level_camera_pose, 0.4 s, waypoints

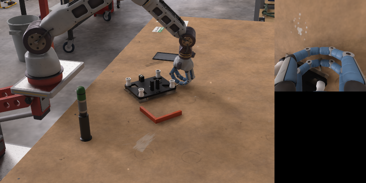R 179 914 1823, -8 98 16, 80 17 -58, 0, tips 19 -6 129, 18 5 129, -18 7 130, -18 -7 130. Base. Camera 928, -2 46 89, 100 4 0
R545729706492598516580517442000t500500500i500500500m500500500r500500500 B500500500

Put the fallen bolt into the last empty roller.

R544723706488598517583519448000t500506496i500490494m500488492r500512492
